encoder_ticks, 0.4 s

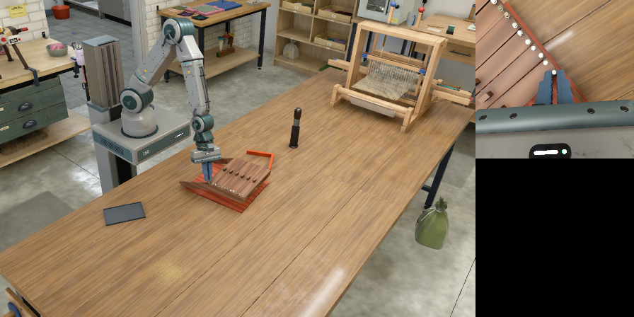R joints -20 29 -21 131 -3 5 32, 495 -30 854, 29 -17 -94, -46 -89 2, 6. Torso joints 506. Base. Camera 1400 -1061 1863, -50 67 -55, 79 62 4
1820,2379,1803,3539,2014,2109,2415,6,506,0,0,2048

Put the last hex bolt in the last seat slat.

1817,2385,1802,3535,2012,2111,2414,21,506,0,0,2048
